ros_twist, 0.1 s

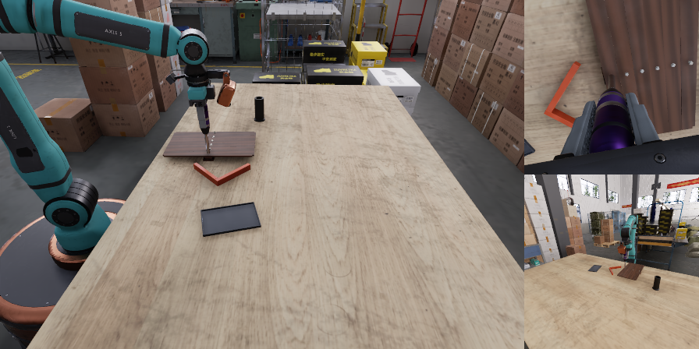R 536 24 141, 1 0 -100, 13 99 0, 33. Base. Camera 601 -898 572, 10 81 -58, 99 -14 -1

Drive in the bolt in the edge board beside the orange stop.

twist: {linear: {x: 0.000, y: 0.000, z: 0.000}, angular: {x: 0.00, y: 0.00, z: 0.00}}
gripper: {position: 0.000}
cmd_vel: {linear: {x: 0.000, y: 0.000}, angular: {z: 0.00}}
